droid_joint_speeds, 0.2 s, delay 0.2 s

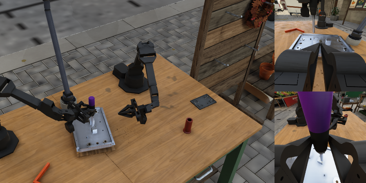R joints 41 6 108 85 48 73, 322 -37 986, -5 94 -33, 100 6 1, 31. L joints 24 27 102 80 84 51, 361 120 899, -42 -89 -20, -90 43 0, 2. Camera 1455 -764 2194, -58 52 -63, 63 77 7

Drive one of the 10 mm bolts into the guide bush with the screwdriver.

[0.00, 0.00, 0.00, 0.00, 0.00, 0.00, 0.68, 0.00, 0.00, 0.00, 0.00, 0.00, 0.00, 1.00]
